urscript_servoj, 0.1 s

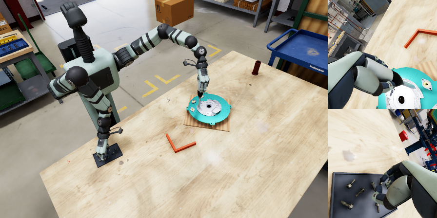R joints 131 -10 22 125 46 2 77, 425 -208 24, -1 0 -100, 55 -84 0, 4, tips 14 27 90, 15 52 92, 5 37 62, -8 34 55. L joints 141 56 36 77 43 -36 -83, 560 392 217, -1 -8 -100, -89 46 -3, 27, tips 12 -19 104, 20 -59 105, 6 -59 105, -9 -36 47. Torso joints 631. Base. Camera 1116 -308 983, -55 42 -72, 66 75 -7
servoj([2.2938, -0.1740, 0.3818, 2.1886, 0.8006, 0.0397, 1.3398]) # right
rq_move(241) # right
set_thumb([0.014, 0.027, 0.090]) # right
set_index([0.015, 0.052, 0.092]) # right
set_middle([0.005, 0.037, 0.062]) # right
set_ring([-0.008, 0.034, 0.055]) # right
servoj([2.4691, 0.9766, 0.6263, 1.3415, 0.7565, -0.6308, -1.4568]) # left
rq_move(170) # left
set_thumb([0.012, -0.019, 0.104]) # left
set_index([0.020, -0.059, 0.105]) # left
set_middle([0.006, -0.059, 0.105]) # left
set_ring([-0.009, -0.036, 0.047]) # left
set_torso([0.631])
set_base([0.000, 0.000, 0.0000])

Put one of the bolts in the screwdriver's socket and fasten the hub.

rq_move(240) # right
set_thumb([0.014, 0.026, 0.091]) # right
set_index([0.014, 0.052, 0.092]) # right
set_middle([0.006, 0.037, 0.062]) # right
servoj([2.4725, 0.9803, 0.6239, 1.3438, 0.7578, -0.6303, -1.4595]) # left
rq_move(217) # left
set_thumb([0.015, -0.048, 0.093]) # left
set_index([0.019, -0.048, 0.102]) # left
set_middle([0.005, -0.043, 0.098]) # left
set_base([0.000, 0.000, -0.0001])
